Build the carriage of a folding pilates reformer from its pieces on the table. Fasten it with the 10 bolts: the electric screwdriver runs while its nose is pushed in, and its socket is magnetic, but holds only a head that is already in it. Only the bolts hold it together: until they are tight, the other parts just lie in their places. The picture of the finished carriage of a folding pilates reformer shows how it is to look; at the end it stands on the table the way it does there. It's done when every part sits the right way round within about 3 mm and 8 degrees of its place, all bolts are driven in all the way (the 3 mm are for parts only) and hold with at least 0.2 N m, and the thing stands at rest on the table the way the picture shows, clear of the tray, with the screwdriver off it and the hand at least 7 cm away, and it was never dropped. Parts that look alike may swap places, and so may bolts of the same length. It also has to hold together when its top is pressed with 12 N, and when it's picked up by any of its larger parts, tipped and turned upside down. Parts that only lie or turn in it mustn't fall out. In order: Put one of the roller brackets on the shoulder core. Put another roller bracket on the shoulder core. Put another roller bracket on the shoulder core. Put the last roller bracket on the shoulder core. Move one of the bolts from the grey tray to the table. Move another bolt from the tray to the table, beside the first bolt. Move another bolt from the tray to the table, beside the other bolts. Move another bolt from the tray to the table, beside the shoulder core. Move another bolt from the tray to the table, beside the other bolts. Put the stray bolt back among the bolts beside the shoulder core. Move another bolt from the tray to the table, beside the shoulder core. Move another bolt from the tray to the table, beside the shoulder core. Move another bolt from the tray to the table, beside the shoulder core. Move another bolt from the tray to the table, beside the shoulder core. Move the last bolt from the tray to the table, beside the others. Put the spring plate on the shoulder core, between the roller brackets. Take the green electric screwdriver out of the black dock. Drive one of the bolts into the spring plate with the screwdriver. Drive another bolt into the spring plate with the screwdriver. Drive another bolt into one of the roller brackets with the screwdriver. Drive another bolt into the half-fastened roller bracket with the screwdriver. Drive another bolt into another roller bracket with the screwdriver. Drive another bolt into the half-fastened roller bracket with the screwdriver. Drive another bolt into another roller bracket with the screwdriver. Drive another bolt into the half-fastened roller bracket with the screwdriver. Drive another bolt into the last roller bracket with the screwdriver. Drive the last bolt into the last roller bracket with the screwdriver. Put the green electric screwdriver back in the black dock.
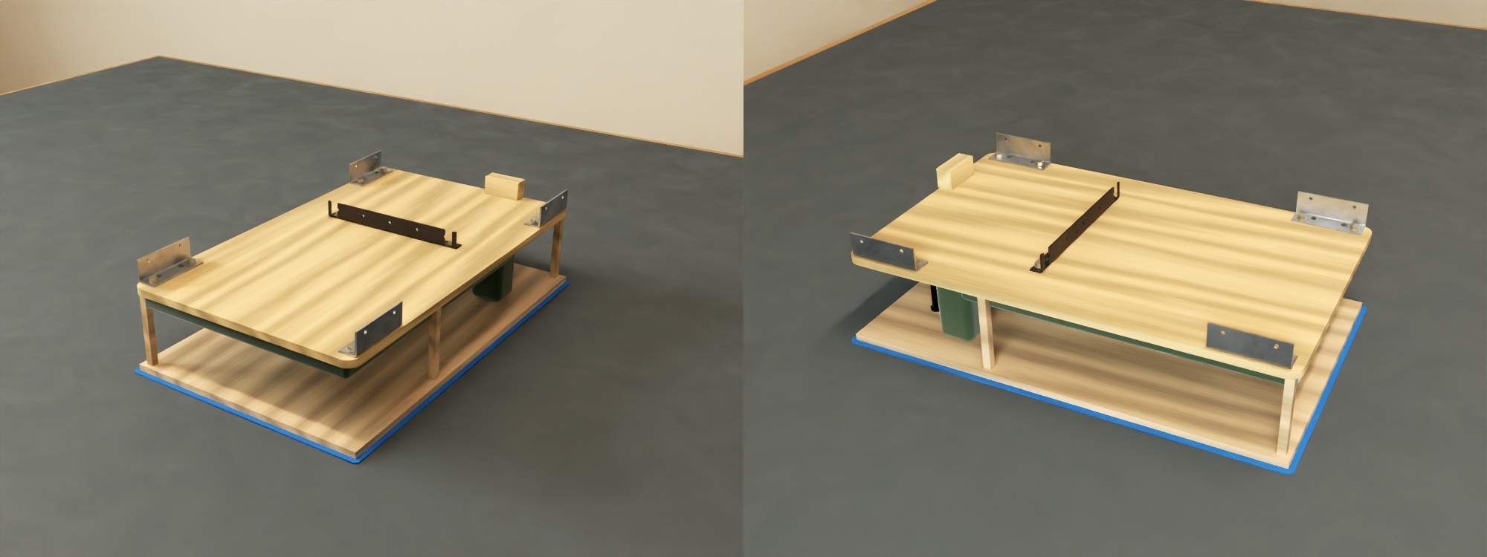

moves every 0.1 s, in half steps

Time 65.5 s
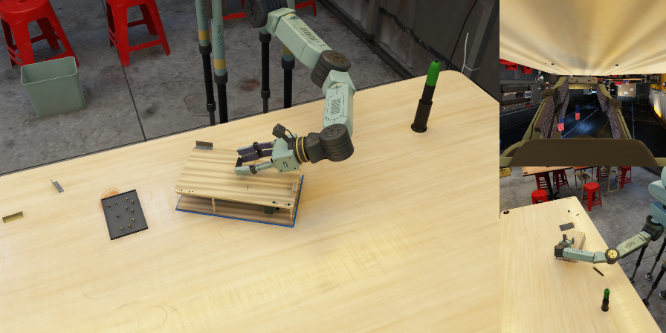C543 R488708482409539517482501402048e551691561

R500514500
hold
hold
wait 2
R500500500498500500500
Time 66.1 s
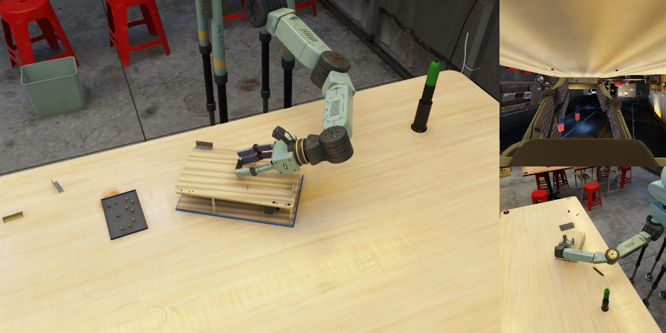C543 R488710482409539517482501402048e551692562

R500502500
R500506500
R500506498
R500506498
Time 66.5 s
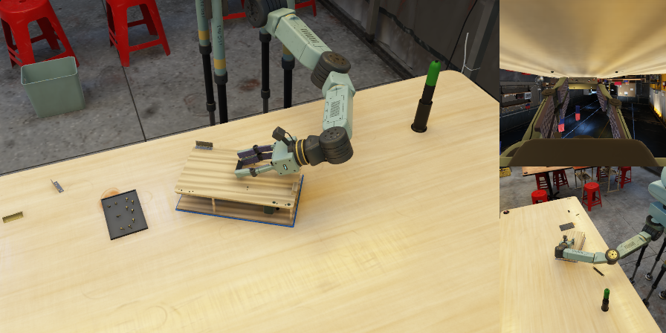C543 R488711482409539516482500402048e551692562

R500508500
R500508500
R498508500
R498506500
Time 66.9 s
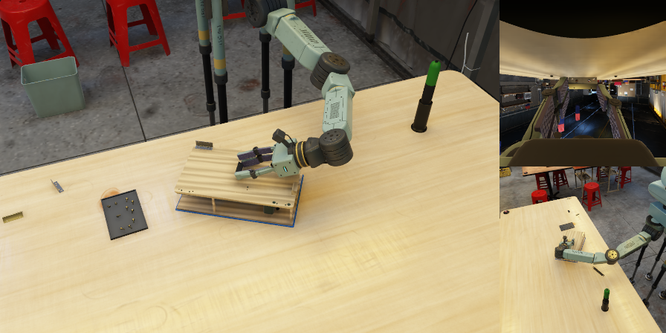C543 R488712482409539516482500402048e551693562

R500500500
R500500500
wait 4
R498500500
hold
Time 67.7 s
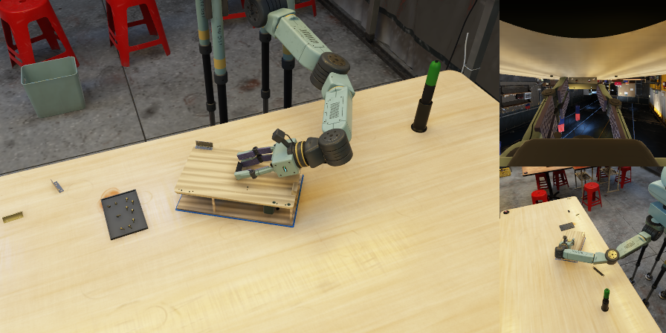C543 R487712482409539516482500402048e551693562

R498500500500500500515
R500500500500500500513
hold
hold
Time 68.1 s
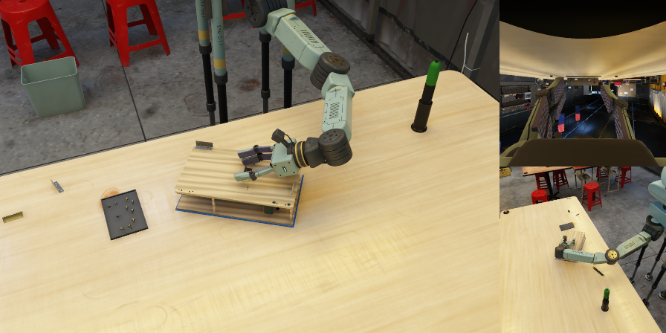C543 R487712482409539516482500402061e551693562

hold
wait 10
R500494500
R500488500
R500480500503498495500
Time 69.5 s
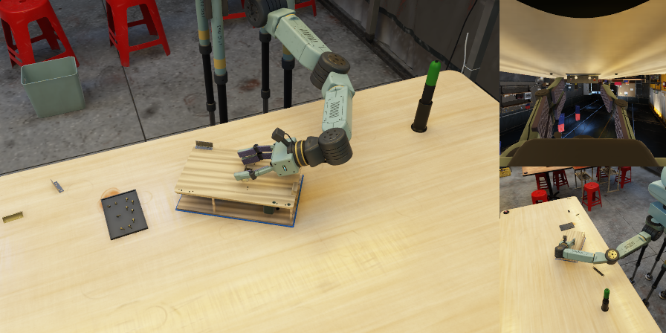C543 R487711482409539516482500402061e551692562

R500476500509494490500
R500472500517490479500
R502476500525484469500
R504480499533476458500
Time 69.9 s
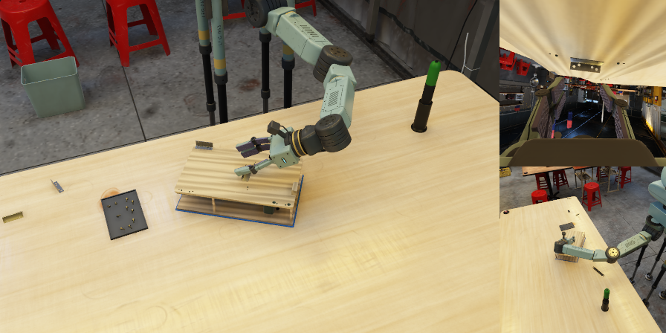C543 R487706482413547515488510401061e552685561

R508488499538468451500
R508490497540460447500
R508490499537454445500
R508492501533452446500
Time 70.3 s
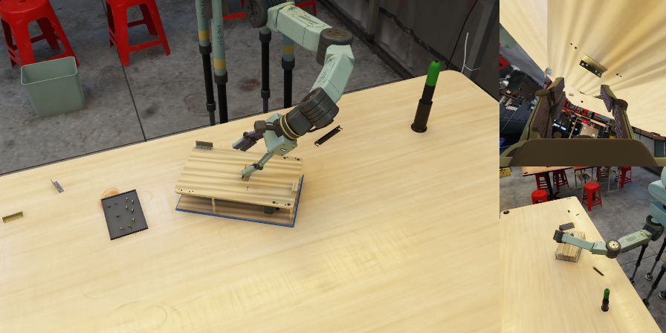C543 R489703481434574511525537410061e552670561

R508494499529450446478
R506498499524446447500
R506502499520442448500
R506508501514440451500
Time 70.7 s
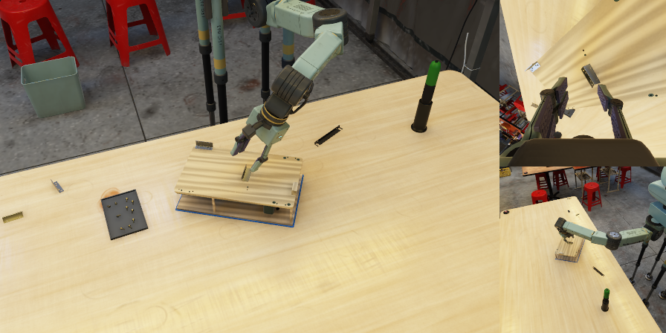C543 R490703481462592506569533436047e547656561

R504510499510440452500
R504510499505444457500
R502508500502450461500
R502508500499462470500e470484493
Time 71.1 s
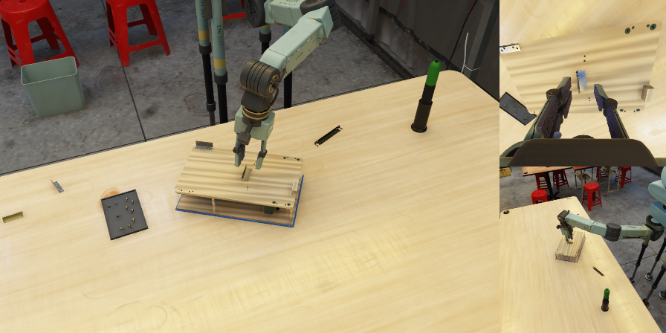C543 R491705481491600501595509471039e539646560

R500504498499476480500
R500504498498486490500
hold
R500500502500500500500
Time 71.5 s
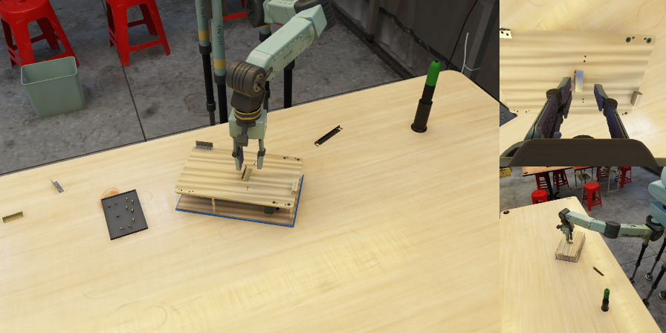C543 R491706481501600500598499483039e536645559

hold
R500500500
hold
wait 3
R500500500500508500500
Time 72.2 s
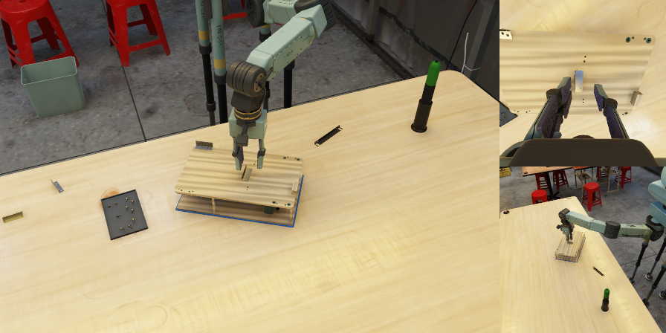C543 R491706481500600500598500482039e537645559

R500500500500520500500
R500500500500540500500
R500500500500558500500
R500500500500576500500
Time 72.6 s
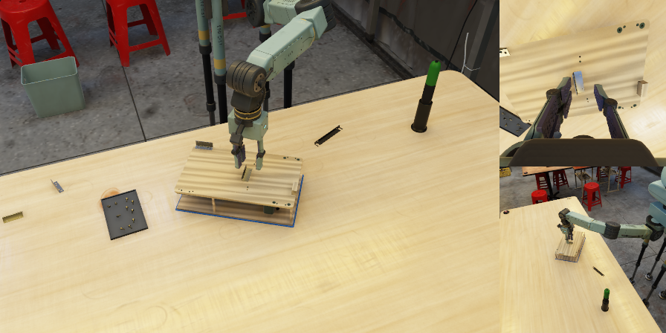C543 R491706481500600500590500457039e537646559

R502500498500588500500
R500500500500594500500
R502502500500598500500
R500500500500596500500
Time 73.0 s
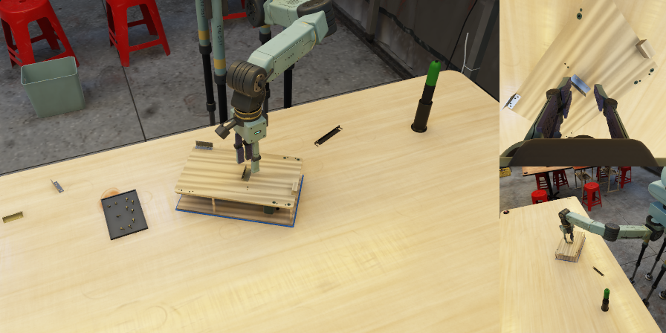C543 R491706481500600500545500411039e538649558

R502500500500596500500
R500500500500596500500
R500502500500600500500
R498500500500596500500
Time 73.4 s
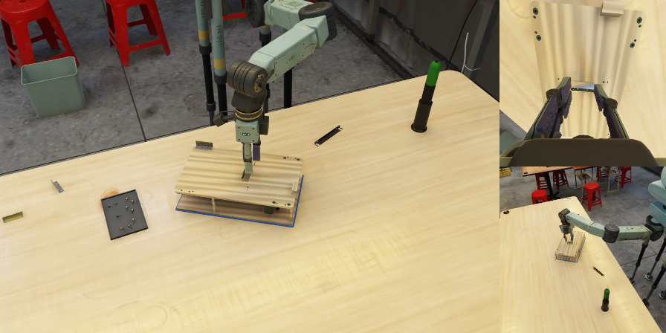C543 R491706481500600500477500403039e539652558

R498500502500598500500
R500500500500598500500
R500500500500598500500
R500500500500598498500
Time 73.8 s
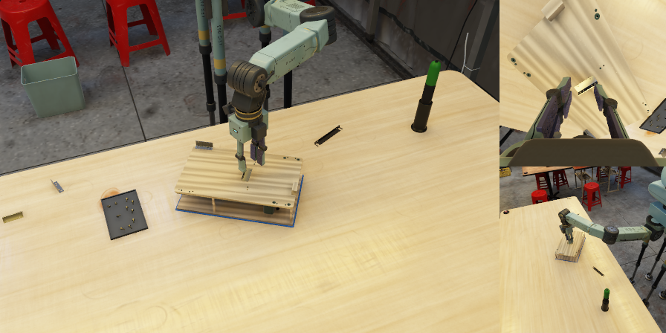C543 R491706481500600500420500440039e539654557

R500500500500598498500
R500500500500588500500
R500500500500578500500
R500500500500558500500
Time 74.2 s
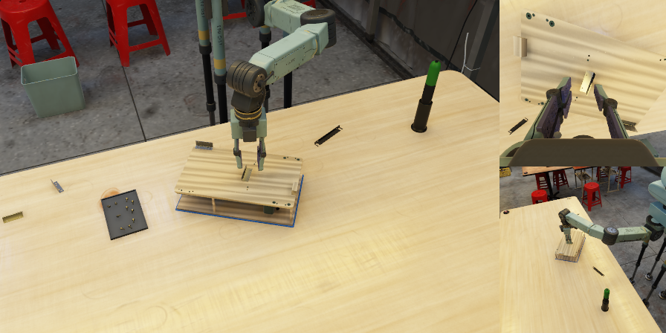C543 R491706481500600500400500493039e539656557

R500500500500538500500
R500500500500520500500
R500500500500508500500
hold
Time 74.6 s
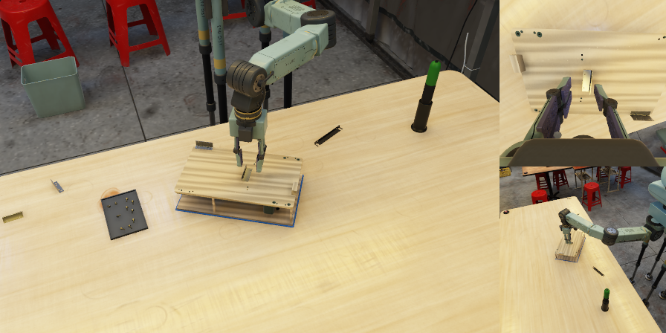C543 R491706481500600500402500518039e539656557

hold
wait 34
R502502500
R504506499500502500500
R508510499500504500500
